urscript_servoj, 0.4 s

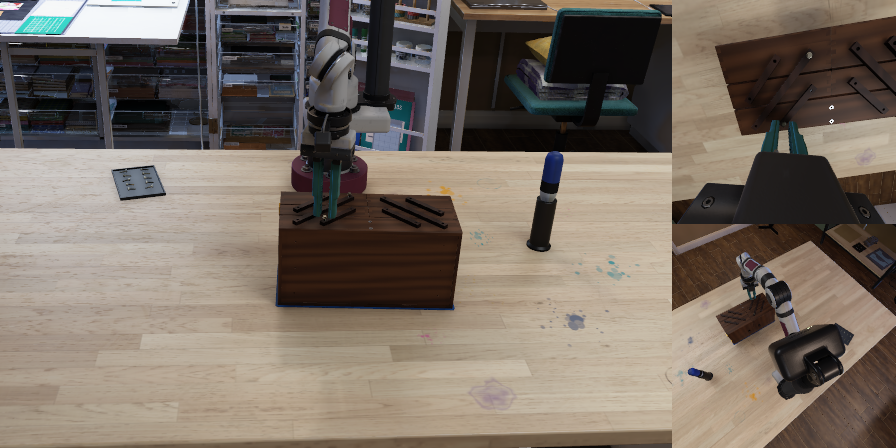R joints 6 37 77 -22 78 169, 472 -50 182, 1 0 -100, 28 96 0, 13. Camera 1669 -161 808, -87 9 -48, 8 100 4
servoj([0.1055, 0.6463, 1.3436, -0.3779, 1.3530, 2.9433])
rq_move(213)

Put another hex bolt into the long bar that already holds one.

servoj([0.1102, 0.6413, 1.3313, -0.3868, 1.3784, 2.9295])
